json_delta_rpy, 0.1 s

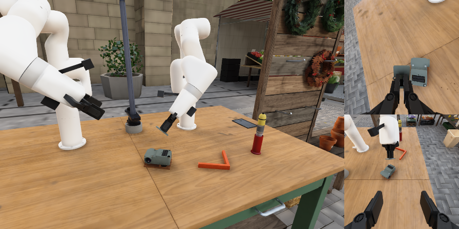R 489 -216 310, 0 78 -63, 100 0 0, 73. L 424 36 195, -2 -63 -77, -86 40 -31, 7. Camera 1054 -230 480, -86 39 -33, 41 91 3

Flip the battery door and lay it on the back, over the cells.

{"left": {"position": {"x": 0.3, "y": -1.0, "z": -6.9}, "rotation": {"roll": 3.4, "pitch": -4.5, "yaw": -7.0}, "grip": 0.00}}
